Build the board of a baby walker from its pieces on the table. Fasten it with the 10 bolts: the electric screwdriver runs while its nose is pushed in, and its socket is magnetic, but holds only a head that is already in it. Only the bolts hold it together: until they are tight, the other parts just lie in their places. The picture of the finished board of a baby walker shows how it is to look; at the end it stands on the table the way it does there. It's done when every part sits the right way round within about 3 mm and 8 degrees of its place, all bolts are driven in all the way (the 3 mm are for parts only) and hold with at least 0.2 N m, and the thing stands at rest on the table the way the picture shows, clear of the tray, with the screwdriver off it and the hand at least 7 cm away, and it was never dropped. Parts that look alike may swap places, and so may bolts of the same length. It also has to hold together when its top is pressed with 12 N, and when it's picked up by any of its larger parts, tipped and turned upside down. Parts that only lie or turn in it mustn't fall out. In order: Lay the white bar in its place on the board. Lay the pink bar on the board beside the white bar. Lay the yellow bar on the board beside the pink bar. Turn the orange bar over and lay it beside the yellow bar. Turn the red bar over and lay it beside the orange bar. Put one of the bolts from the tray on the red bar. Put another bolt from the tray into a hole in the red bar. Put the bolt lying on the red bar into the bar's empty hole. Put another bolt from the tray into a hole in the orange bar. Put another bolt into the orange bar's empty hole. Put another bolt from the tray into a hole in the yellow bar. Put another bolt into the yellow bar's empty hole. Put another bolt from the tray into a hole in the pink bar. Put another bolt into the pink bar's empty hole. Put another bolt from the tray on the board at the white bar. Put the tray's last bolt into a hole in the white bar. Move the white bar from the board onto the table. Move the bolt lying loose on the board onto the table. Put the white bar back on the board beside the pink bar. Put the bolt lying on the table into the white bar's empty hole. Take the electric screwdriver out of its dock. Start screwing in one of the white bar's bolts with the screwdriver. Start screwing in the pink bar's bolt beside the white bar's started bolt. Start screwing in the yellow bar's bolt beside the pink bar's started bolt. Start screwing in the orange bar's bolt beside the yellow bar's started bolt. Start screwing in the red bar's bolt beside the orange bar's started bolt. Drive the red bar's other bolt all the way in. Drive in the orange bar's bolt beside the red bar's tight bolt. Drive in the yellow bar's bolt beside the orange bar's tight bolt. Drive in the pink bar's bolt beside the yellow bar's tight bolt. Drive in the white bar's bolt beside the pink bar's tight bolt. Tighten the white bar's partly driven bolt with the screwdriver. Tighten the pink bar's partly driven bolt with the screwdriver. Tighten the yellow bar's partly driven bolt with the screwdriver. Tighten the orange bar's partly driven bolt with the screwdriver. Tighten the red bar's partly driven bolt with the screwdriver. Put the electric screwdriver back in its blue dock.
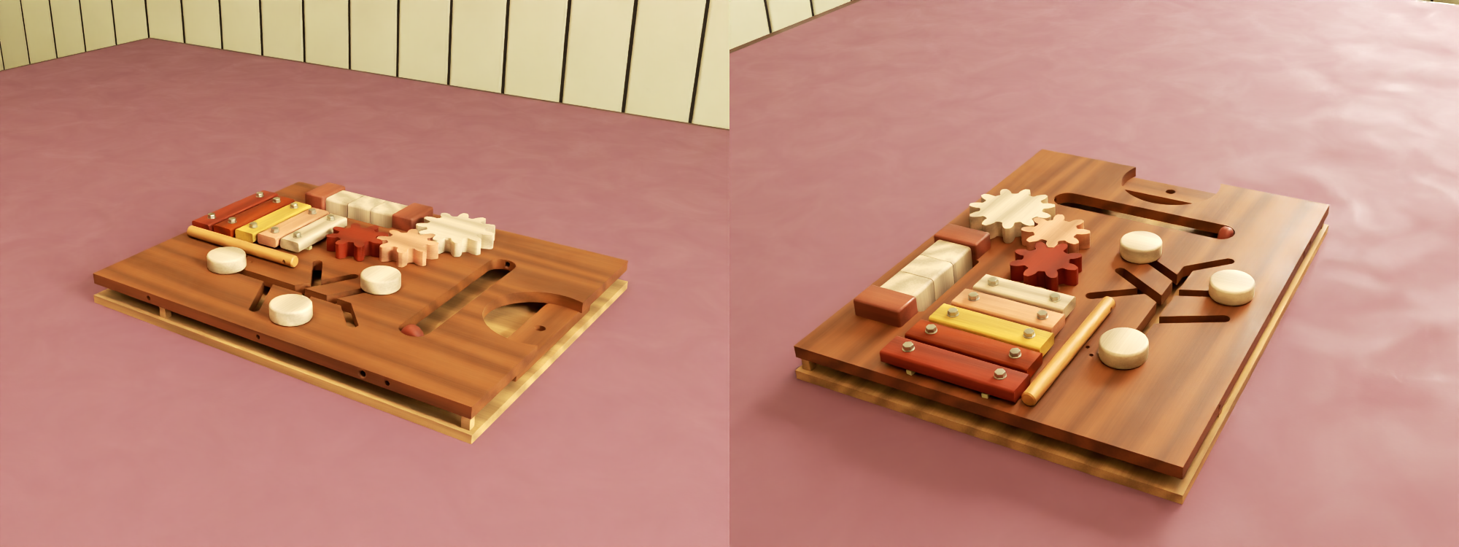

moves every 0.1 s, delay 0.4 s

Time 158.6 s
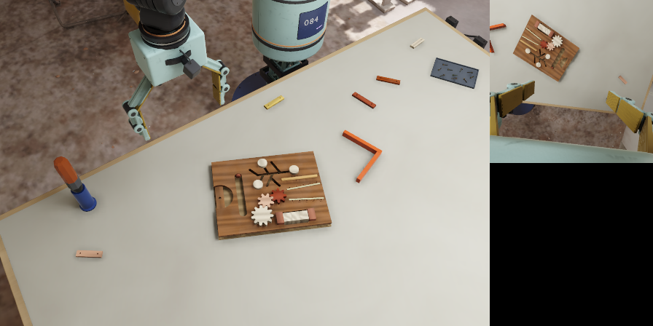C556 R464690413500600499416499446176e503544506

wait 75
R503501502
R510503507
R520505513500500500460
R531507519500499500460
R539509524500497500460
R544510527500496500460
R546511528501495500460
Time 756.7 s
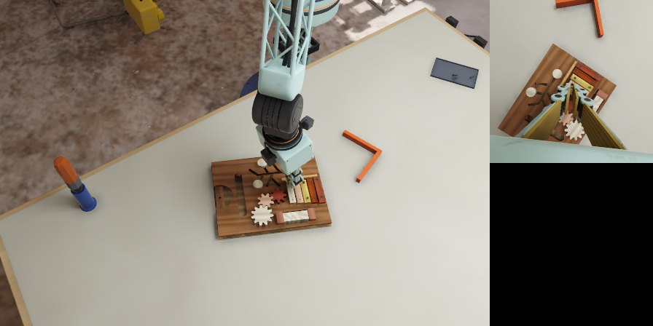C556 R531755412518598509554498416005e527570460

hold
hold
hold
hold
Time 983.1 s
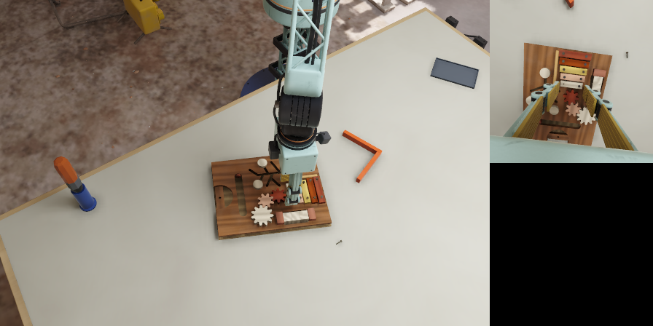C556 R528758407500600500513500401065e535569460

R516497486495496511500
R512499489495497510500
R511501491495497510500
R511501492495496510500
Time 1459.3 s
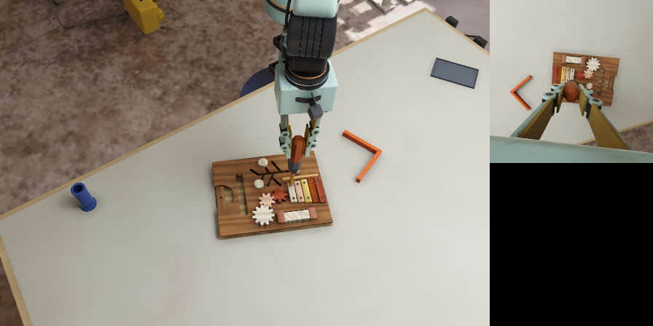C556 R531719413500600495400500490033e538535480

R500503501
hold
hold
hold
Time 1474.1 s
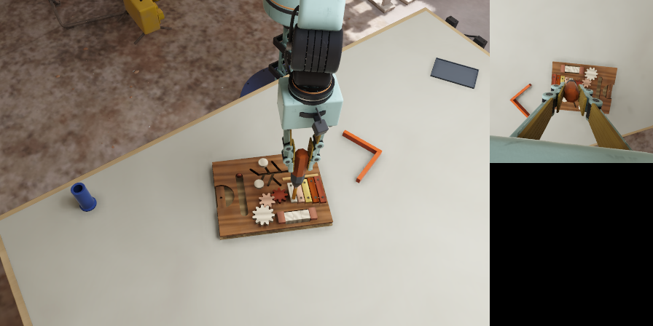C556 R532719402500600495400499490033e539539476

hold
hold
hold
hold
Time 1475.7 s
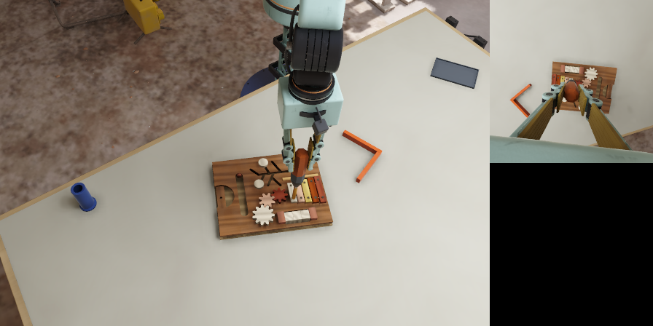C556 R532718402500600494400499490033e539539476

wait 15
R501498500
R502498499501500501500
hold
hold
R500499500
hold
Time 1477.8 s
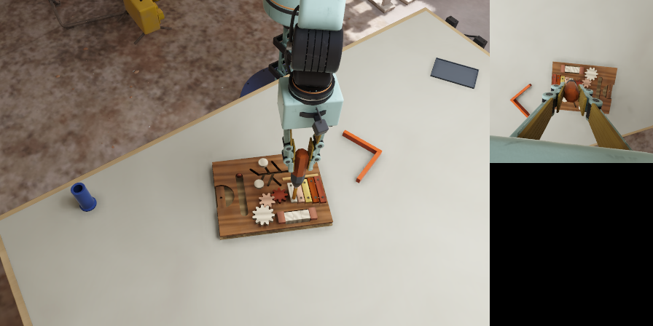C556 R532718402500600495400499490033e539539476

R500500500
hold
hold
hold
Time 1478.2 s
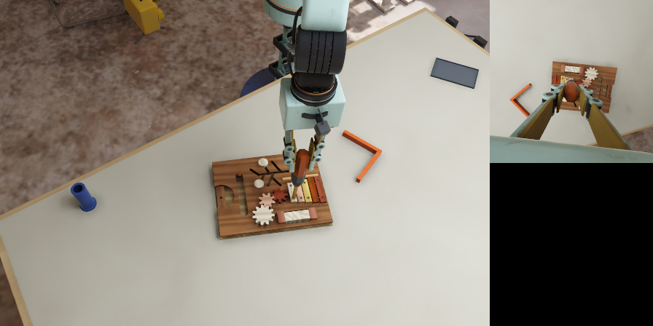C556 R533718402499600495401499490033e540540476

hold
hold
hold
hold
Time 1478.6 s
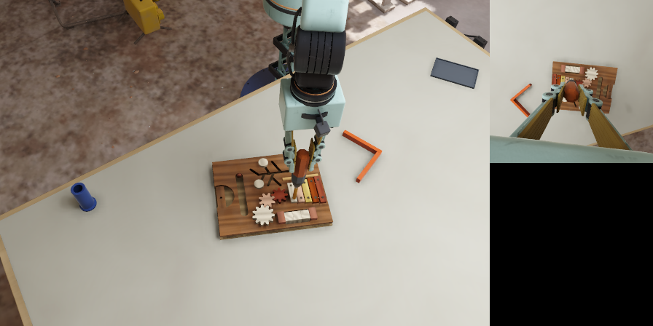C556 R533719402499600496401499490033e540540476

hold
hold
hold
hold
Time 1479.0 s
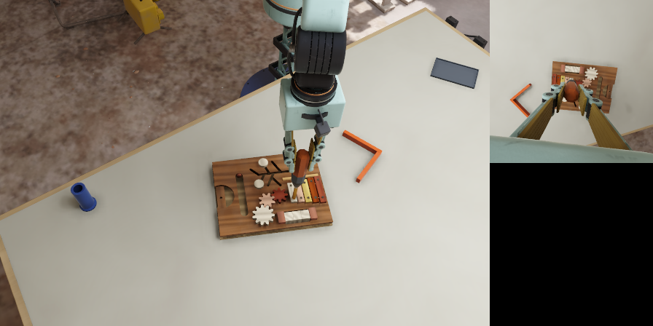C556 R533719402499600496400499490033e540540476

hold
hold
hold
hold
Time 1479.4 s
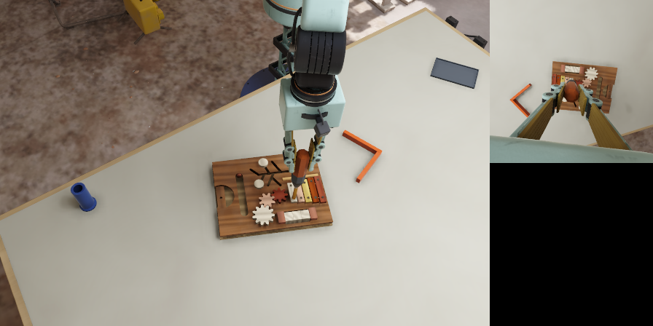C556 R533719402499600495400499490033e540540476

hold
hold
R500499500
R500500500
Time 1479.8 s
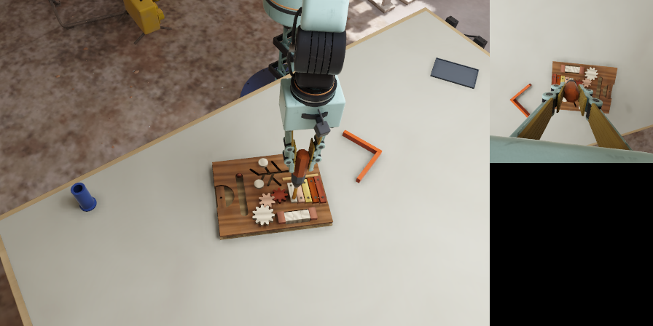C556 R533719402499600495400499490033e540540476

R500501500
hold
hold
hold
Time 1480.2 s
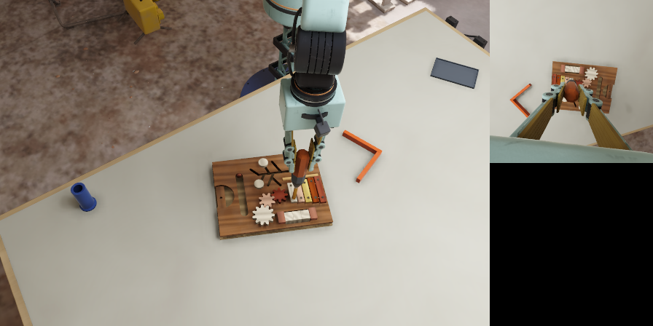C556 R533719402499600496400499490033e540540476

hold
hold
hold
hold
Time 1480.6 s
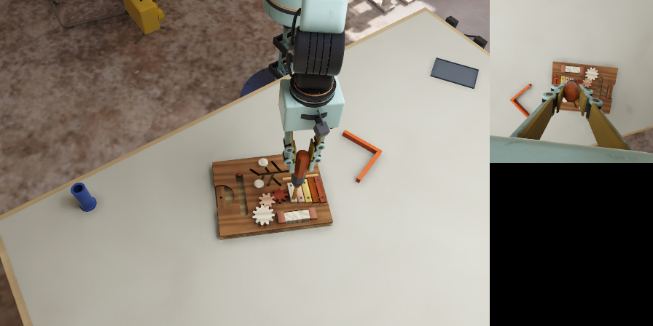C556 R533719402500600495400499490033e540540476

hold
R500500500500500500500
hold
hold
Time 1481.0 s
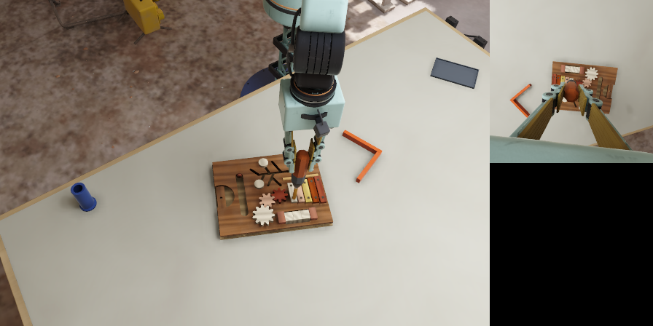C556 R533719402500600495400499490033e540540476

hold
hold
hold
hold
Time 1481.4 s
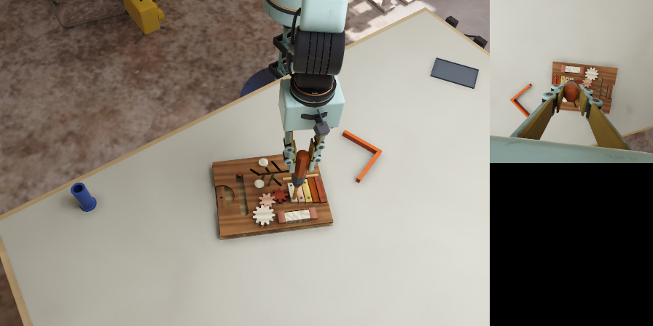C556 R533719402500600495400500490033e540540476

hold
hold
hold
hold
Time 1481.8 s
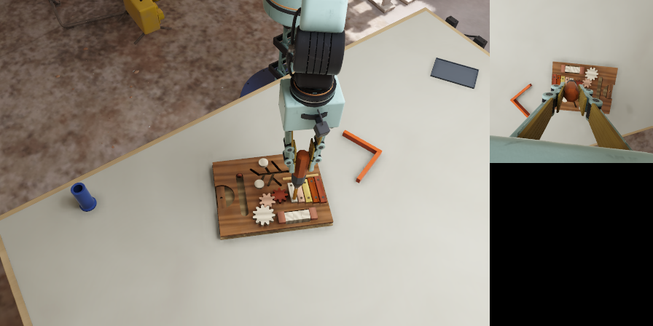C556 R533719402500600495400499490033e540540476

R500501501
R500502501
R500503500
hold
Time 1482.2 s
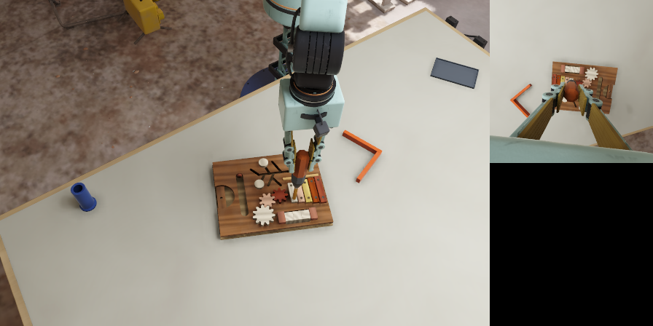C556 R533719402500600495400499490033e540540476

hold
hold
R500503501
hold
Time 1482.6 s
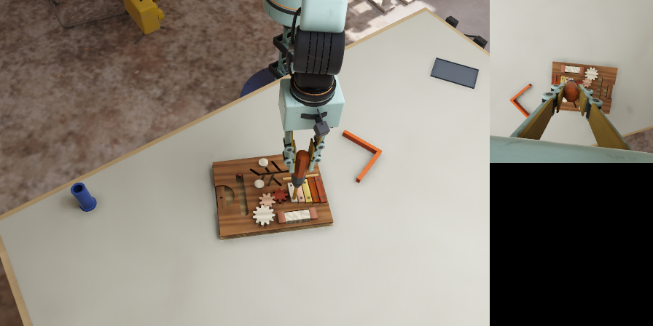C556 R533719402500600495400499490033e540540476

R499503500
hold
hold
R500503501
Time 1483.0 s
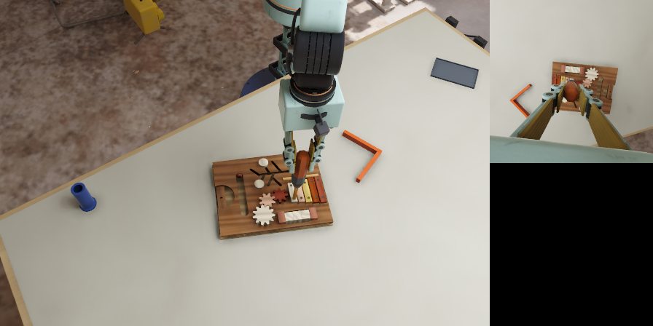C556 R533720402500600494400499490033e540540476

hold
R500504501
hold
hold
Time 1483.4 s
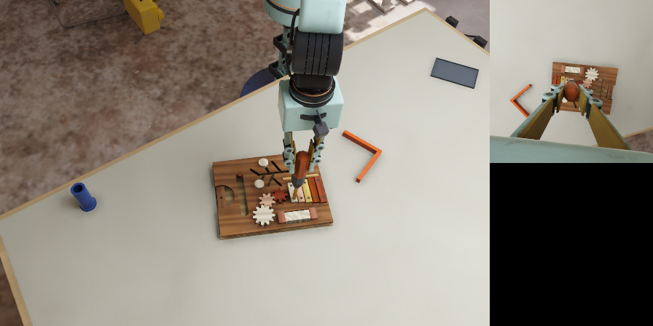C556 R533720402500600495401500490033e540540476

R499503500
hold
R499504500
hold
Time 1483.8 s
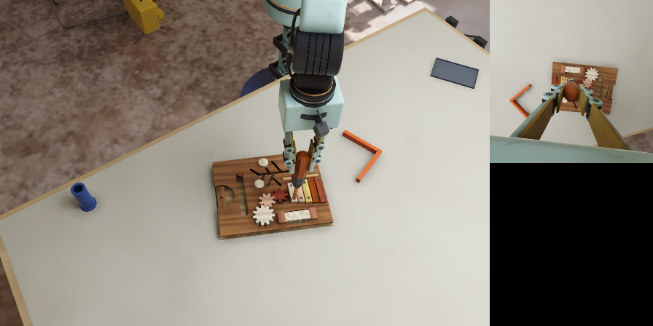C556 R533720402500600494400499490033e540540476

R500504501
hold
R500503501
hold
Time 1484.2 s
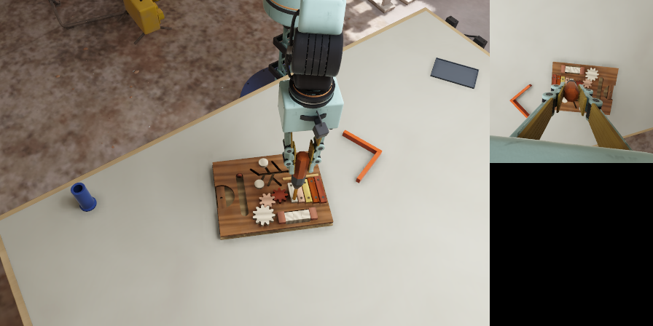C556 R533720402500600495401500490033e540541475

R500504500
R500503500
hold
hold
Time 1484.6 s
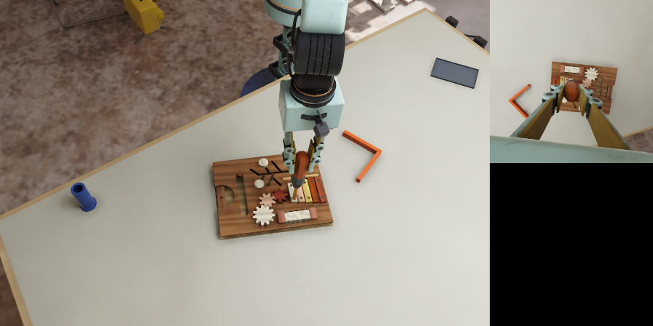C556 R533720402499600494401499490033e540540475

R500504501
hold
hold
hold
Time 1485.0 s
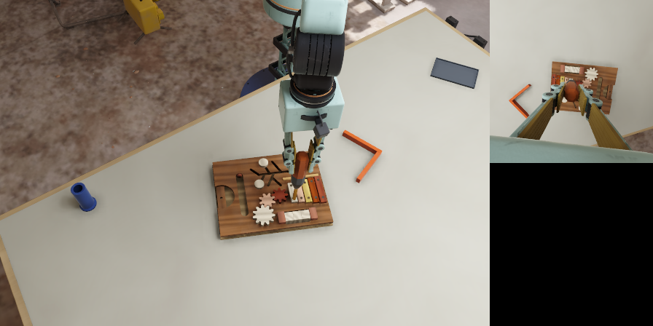C556 R533720402499600495401499490033e540541475

hold
R500504500
hold
hold
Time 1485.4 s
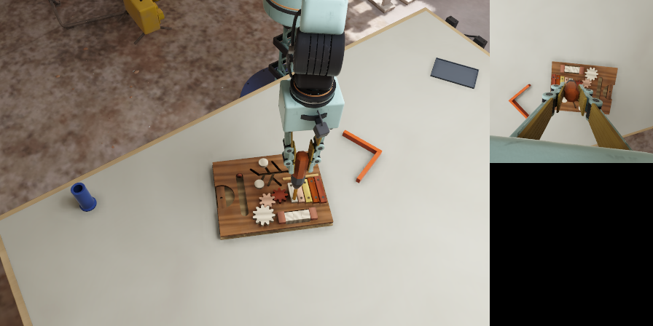C556 R533720402499600495401499490033e540541475

hold
R501505500
R501504500
hold
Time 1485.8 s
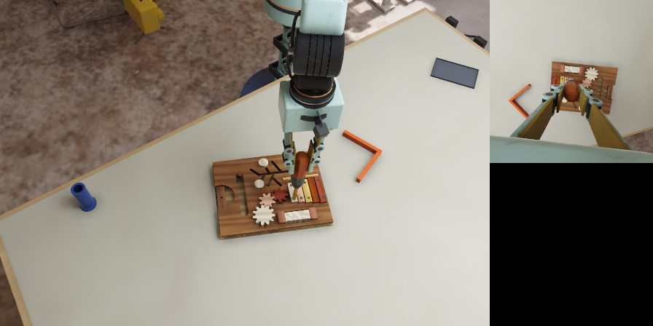C556 R533721402499600495401499490033e540541475

hold
hold
hold
R500503500
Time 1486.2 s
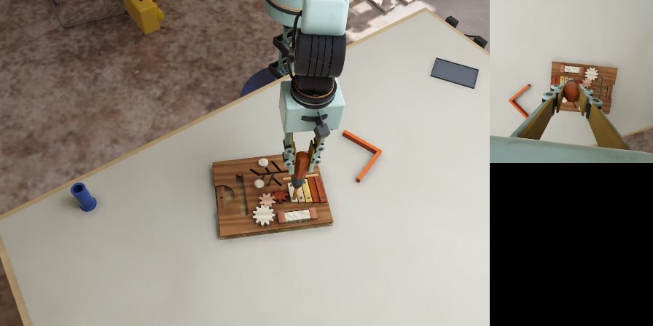C556 R533721402499600495401498490033e540541475

hold
hold
hold
hold
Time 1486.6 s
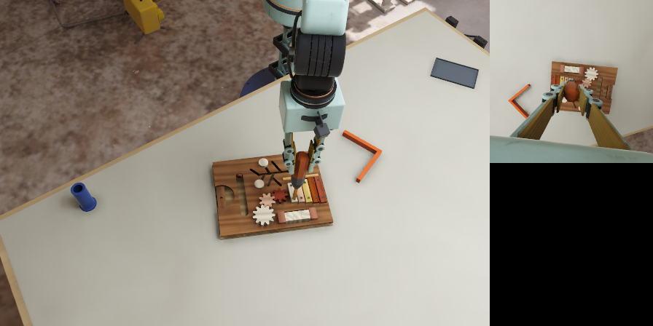C556 R533721402499600495401498490033e540541475

hold
hold
hold
hold
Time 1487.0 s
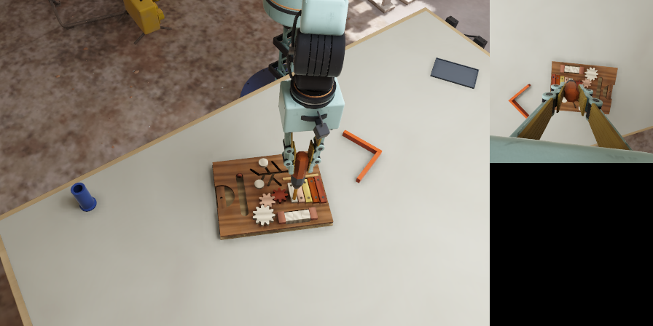C556 R533720402499600495401499490033e540541475

hold
R501505501
R501504501
hold
R500502500
R500498500
R501493500
R505491501
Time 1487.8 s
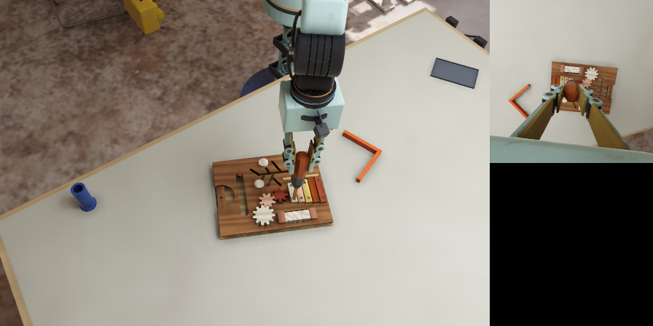C556 R533721402499600495401499490033e540541475

R509490501
R511491501
R510496500
R508501500
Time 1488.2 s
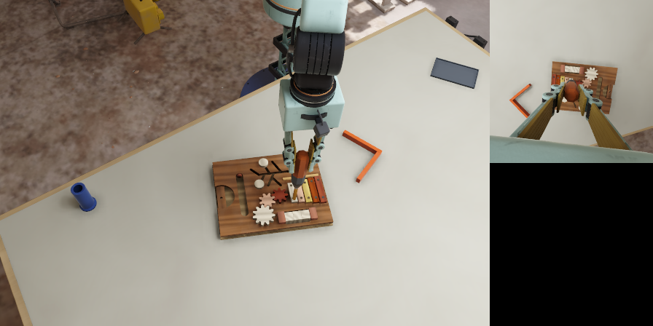C556 R533719402499600495401499490033e540540476

R505501500
hold
hold
hold
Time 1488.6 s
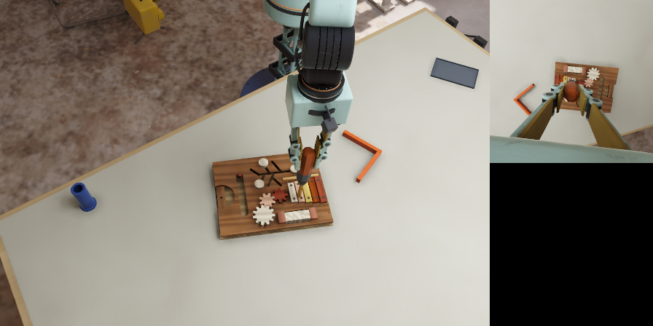C556 R536717403499600495400499490033e543538477

hold
hold
hold
hold
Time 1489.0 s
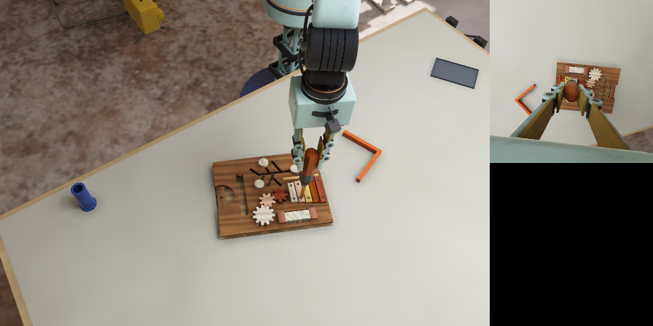C556 R538718403499600495401499490033e543538476

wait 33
R500499500
R499500500
R498500501499500499500
R499501501
hold
R500501500
R500502500
R500502500
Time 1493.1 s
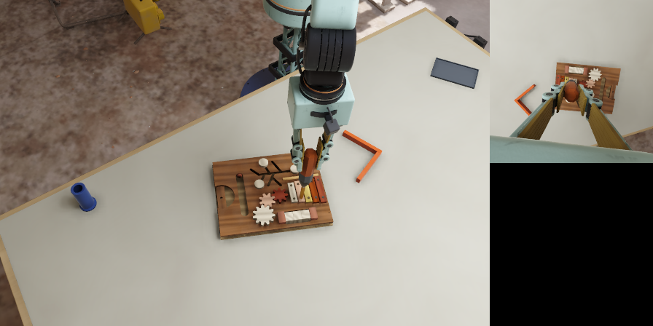C556 R537718403500600495400499490033e543539476

R500503500500499500500
R499501500500492500500
R500500500500485500500
R500499500500481500500
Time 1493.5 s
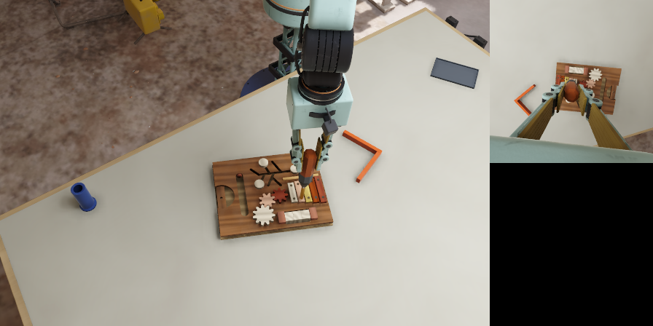C556 R537719403500600495400500490032e542539476

R500501500500481500500
R500500500500481500500
R500499501500482500500
R500498501500488500500
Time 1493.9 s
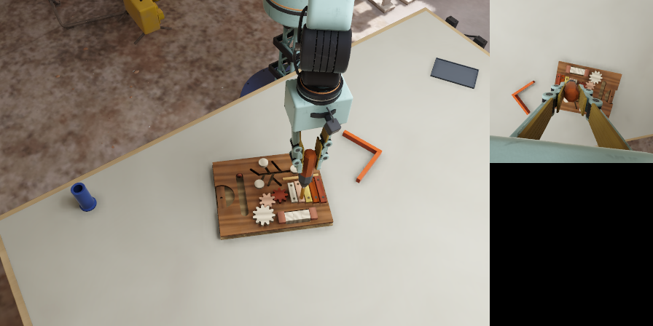C556 R537719403501600495403500476033e542539476

R500498500500497500500
R500499500500507500500
R500500500500515501500
R500500500500519501500
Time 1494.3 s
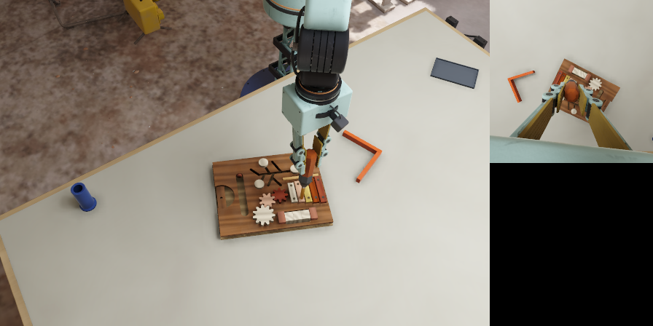C556 R537719403503600495412500452033e541539476

R500501500500519501500
R500502500500519500500
R500501500500518500500
R500500500500512500500
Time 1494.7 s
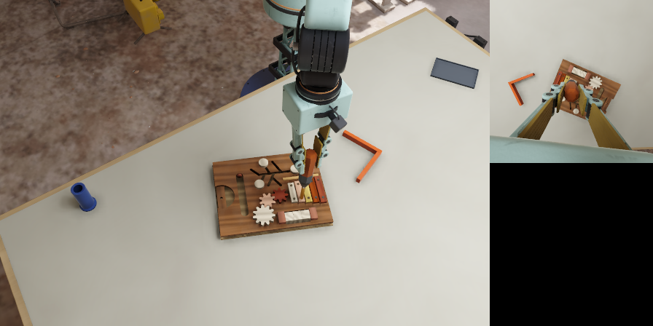C556 R537719403502600494407500463033e541539476

hold
hold
hold
hold
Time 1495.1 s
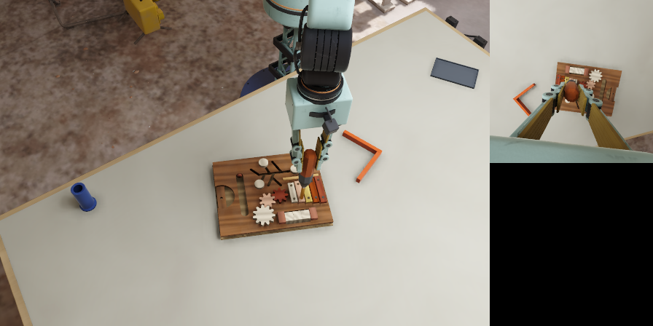C556 R537719403501600494401500489033e542539476

hold
hold
hold
hold
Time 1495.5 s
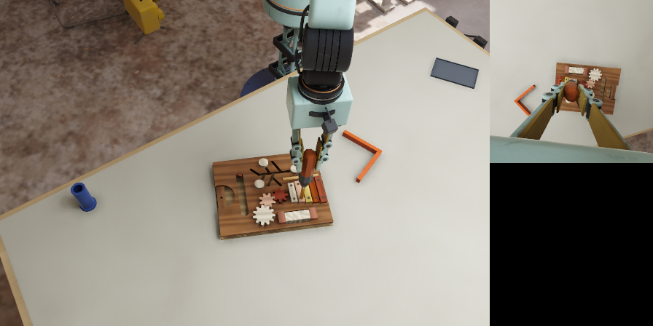C556 R537719403500600494400500491033e542539476

hold
hold
hold
hold
